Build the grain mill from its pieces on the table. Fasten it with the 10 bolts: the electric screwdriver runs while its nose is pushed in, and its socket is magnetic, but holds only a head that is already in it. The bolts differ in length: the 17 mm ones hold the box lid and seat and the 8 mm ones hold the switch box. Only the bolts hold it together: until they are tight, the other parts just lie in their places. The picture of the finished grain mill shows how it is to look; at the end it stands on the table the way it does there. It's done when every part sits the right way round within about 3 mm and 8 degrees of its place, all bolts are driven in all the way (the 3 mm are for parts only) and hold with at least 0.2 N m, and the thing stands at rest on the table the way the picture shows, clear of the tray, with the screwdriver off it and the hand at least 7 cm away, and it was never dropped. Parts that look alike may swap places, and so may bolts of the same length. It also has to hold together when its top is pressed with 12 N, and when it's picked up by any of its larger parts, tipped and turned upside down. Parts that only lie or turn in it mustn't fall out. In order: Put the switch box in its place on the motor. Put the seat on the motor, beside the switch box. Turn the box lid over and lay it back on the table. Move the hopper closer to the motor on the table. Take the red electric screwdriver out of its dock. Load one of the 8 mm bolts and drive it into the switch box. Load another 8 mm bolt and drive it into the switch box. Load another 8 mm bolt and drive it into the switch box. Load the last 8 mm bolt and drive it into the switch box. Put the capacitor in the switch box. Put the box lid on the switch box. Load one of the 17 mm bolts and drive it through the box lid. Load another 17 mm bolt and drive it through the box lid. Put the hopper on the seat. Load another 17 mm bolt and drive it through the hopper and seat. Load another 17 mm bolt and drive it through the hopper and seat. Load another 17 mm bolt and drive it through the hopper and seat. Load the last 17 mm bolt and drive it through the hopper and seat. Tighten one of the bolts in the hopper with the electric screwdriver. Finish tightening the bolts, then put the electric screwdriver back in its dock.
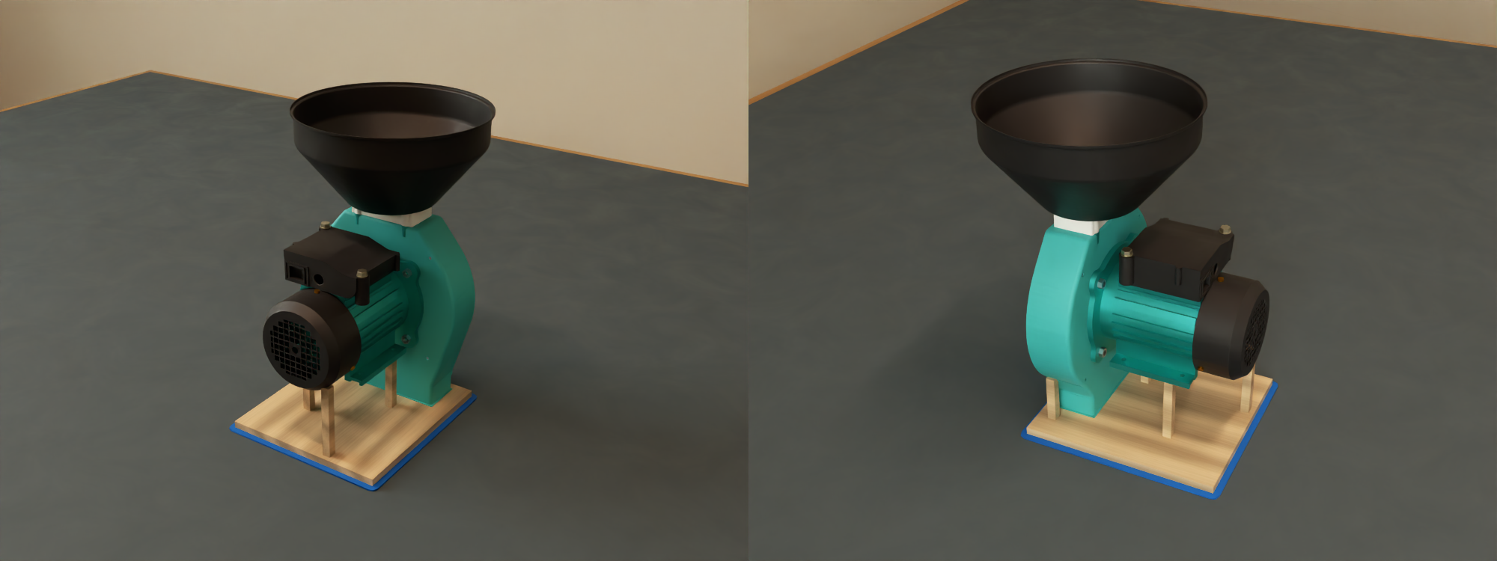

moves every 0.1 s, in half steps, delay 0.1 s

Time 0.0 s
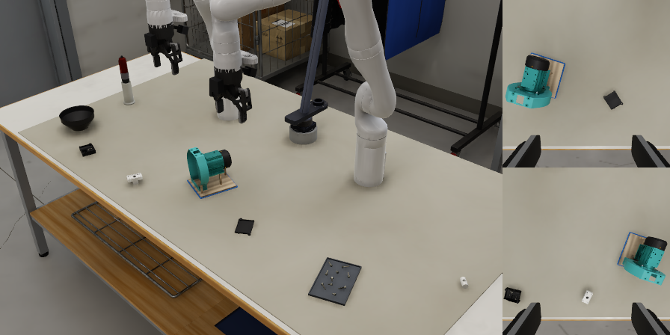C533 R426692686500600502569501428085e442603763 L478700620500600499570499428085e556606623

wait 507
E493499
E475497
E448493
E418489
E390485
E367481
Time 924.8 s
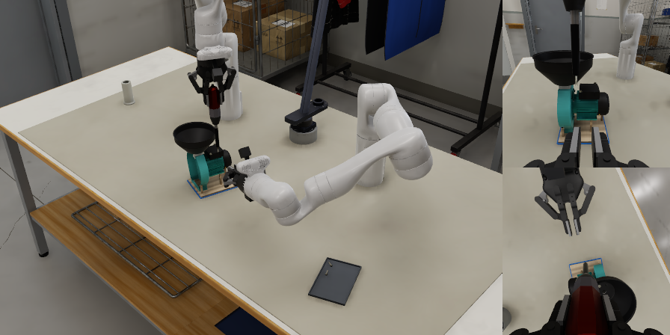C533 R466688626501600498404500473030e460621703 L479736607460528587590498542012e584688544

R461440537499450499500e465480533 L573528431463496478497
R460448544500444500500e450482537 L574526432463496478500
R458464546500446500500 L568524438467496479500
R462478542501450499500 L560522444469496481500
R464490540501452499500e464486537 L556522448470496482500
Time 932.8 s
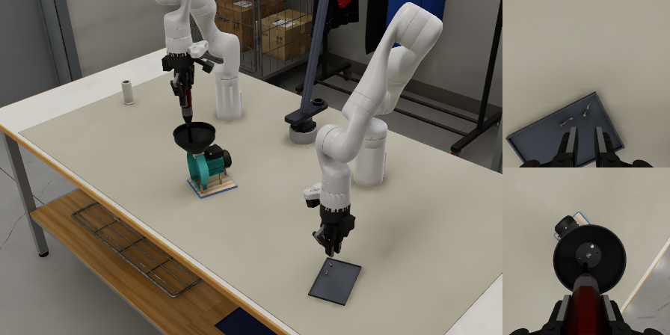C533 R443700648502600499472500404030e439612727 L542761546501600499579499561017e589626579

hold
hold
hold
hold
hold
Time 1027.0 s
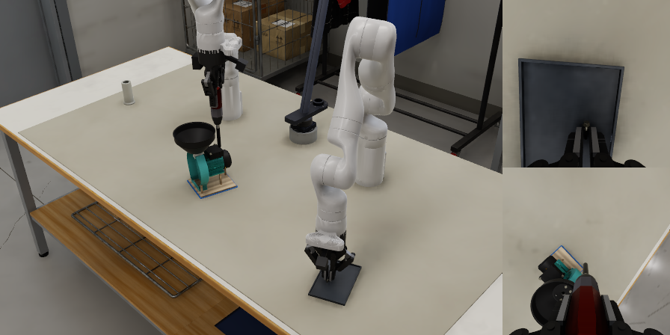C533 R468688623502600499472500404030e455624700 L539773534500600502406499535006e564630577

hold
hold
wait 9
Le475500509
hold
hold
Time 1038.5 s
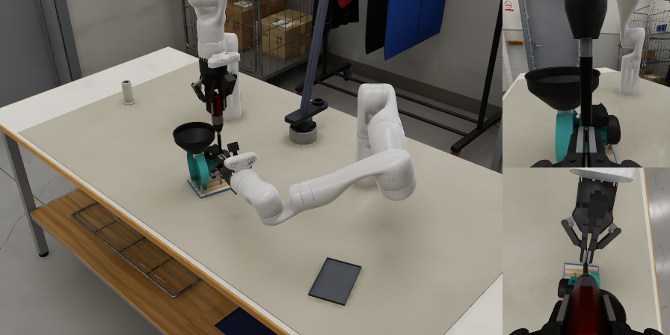C533 R468694624502600498414501450030e458623702 L468735622460514591592500540002e576701543

R500500500500536500500
R500500500500534500500
R501500501500532500500
R501500501500524500500 L500498500
R500500500500516500500 L500496500
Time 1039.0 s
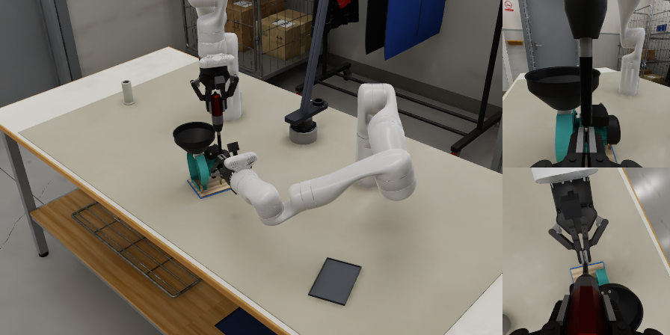C533 R468694624501600498402501479030e460622702 L468735622460514591592500540002e576701543

L500494500
R500502500500500500500
R500504500500494500500 L500496500
R500504500500492500500
hold
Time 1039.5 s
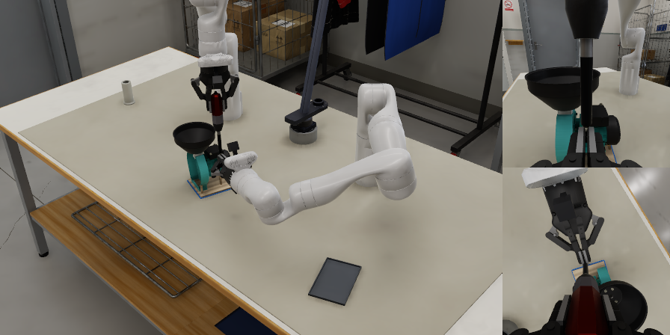C533 R468694624501600498401500485030e460622702 L468734622460514591591500540002e577701543

hold
hold
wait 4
Re511500500
hold
L500498500
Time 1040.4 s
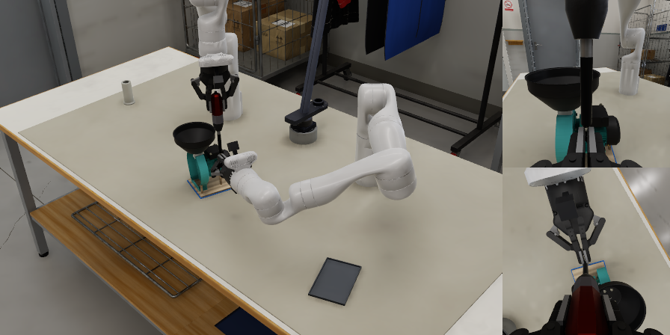C533 R468694624501600498401500483030e461622702 L468734622460514591591500540002e577701543

hold
hold
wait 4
L500500500
L500504500
L500510500
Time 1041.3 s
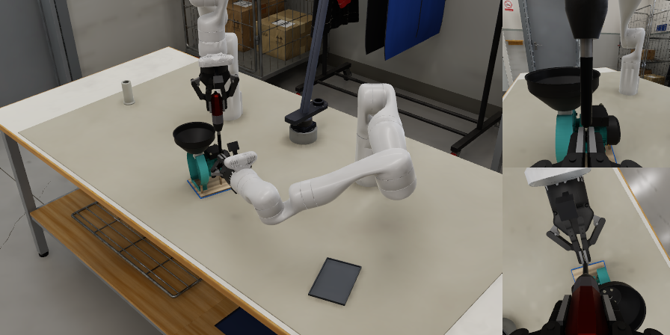C533 R468694624501600498401500483030e462622702 L468734622460514591591500540002e577701543

R500502500 L500516500
L500522500
L500526500
L500522500
L501518499
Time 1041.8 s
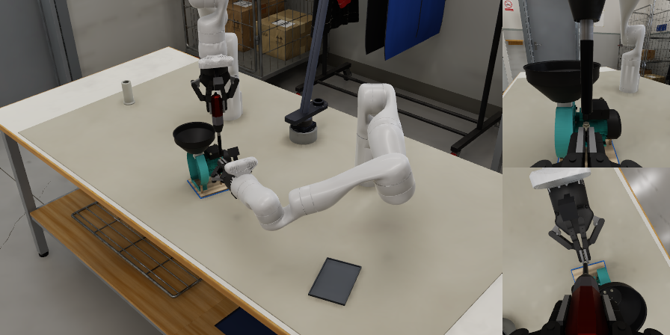C533 R468695624501600498402500483030e461622702 L468739622460513591591500540002e576704543

hold
L500504500
hold
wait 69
L500498500
L500496500
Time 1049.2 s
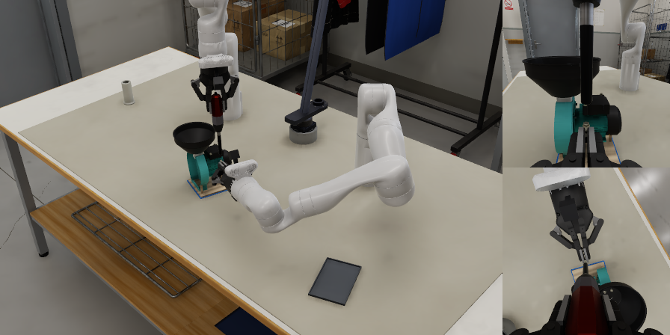C533 R468695624501600498402500483030e461622702 L468741622460514591591500540002e576706543

L500490500
L500486500
L500482500
L500482500
L500482500
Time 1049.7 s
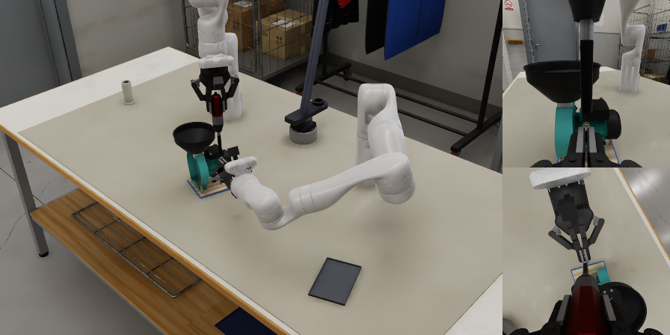C533 R468695624501600498402500483030e461622702 L468738622460514591592500540002e576704543

R500498500500498500500 L500486500
R500498500500494500500 L500490500
R500498500500488500500 L500494500
R500498500500482500500
R500498500500476500500 L500498500
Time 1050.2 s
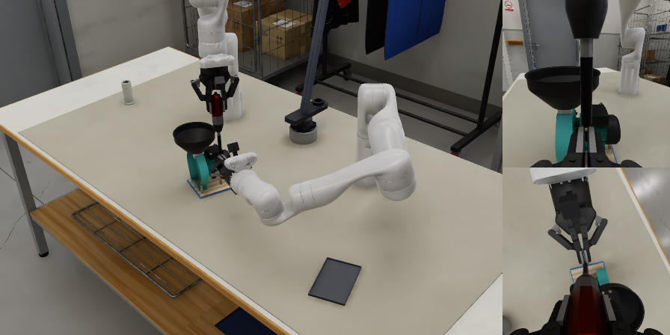C533 R468695624501600498403500477030e461622702 L468735622460514591591500540002e577702543

R500500500500470500500
R500500500501466499500
R500500500501464499500
R500500500500464500500
R500498500500464500500
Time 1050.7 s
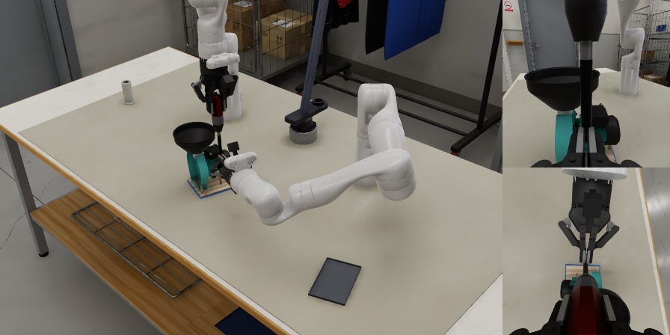C533 R468695624501600499414500450030e460622702 L468735622460514591592500540002e576701543

R500498500500464500500
R500498500500464500500
R500498500500464500500
R500498500501464499500
R497498500501464499500
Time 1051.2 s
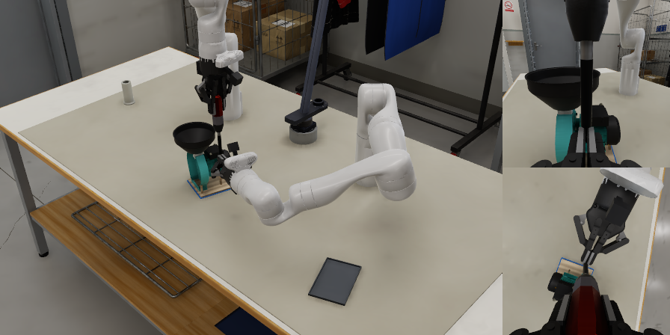C533 R468695623501600499435500424030e458622702 L468735622460514591592500540002e577702543

R499498501500464500500
R501498501500464500500
R501498501500464500500
R500498500500466500500 L500500500
R500498500500470500500
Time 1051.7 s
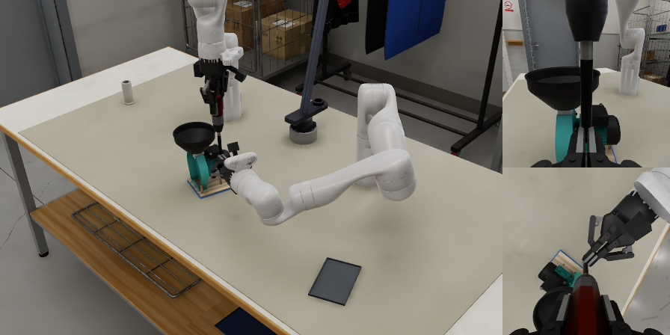C533 R468695623502600499466500406030e456623702 L468735622460514591591500540002e577702543

R500498500501478499500 L500498500
R500498500501486499500 L500496500
R500498500500496500500
R501498501500502500500 L500496500
R500500500500506500500 L500496500
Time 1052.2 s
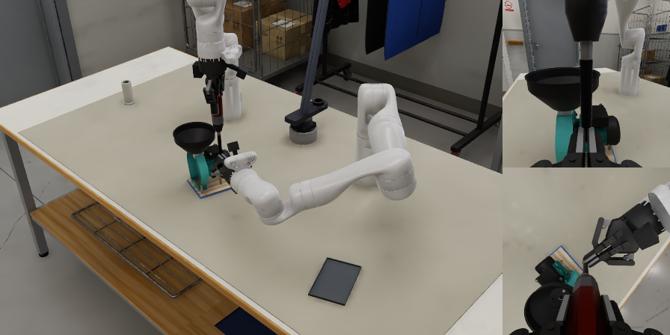C533 R468694623502600500476500403030e455623701 L468734622460514591592500540002e577701543

R500500500500506500500
L500498500
hold
hold
hold
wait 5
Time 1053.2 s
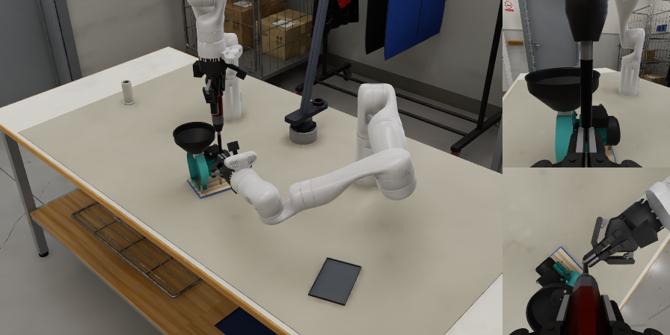C533 R468694623502600500473500404030e455623701 L468734622460514591591500540002e577701543

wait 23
L500498500501500501507
hold
L500500500500500500514
L500500500500500500503
L500504500500500500490
hold
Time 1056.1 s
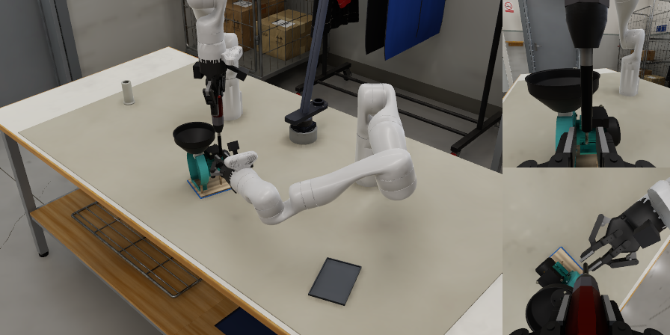C533 R468695623502600500473501404030e455623701 L468734622460513591592500540020e577701543

L500502497
hold
L503500497
L506498491
R500496500 L511496480497498497500
